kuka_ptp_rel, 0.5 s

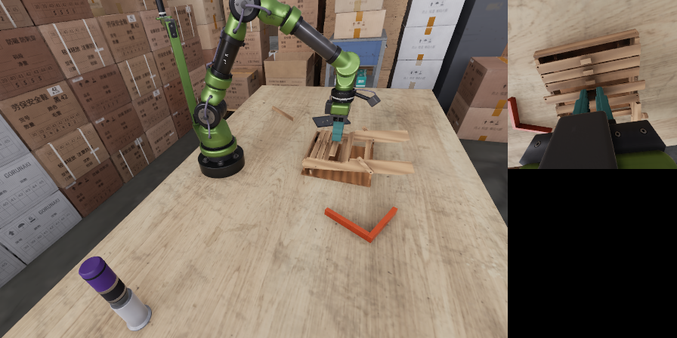R joints 35 23 8 105 -21 62 -173, 360 -192 103, -1 0 -100, 74 67 0, 17. Camera -134 -724 504, 27 76 -60, 91 -40 -10

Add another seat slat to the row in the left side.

PTP_REL {A1 1.56, A2 1.33, A3 1.99, A4 0.56, A5 -0.80, A6 -2.01, A7 1.37}
GRIP(0.3)
